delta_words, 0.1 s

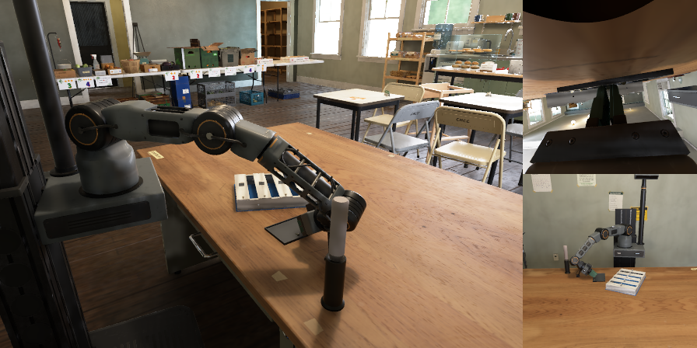R 110 485 809, -39 61 69, -87 0 -49, 5. Base. Camera 514, -1 38 93, 100 2 0

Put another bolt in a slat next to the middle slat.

R left 5 up 25 away 13 tipnear 3 ccw 1 tipright 1 close 5 B500500500
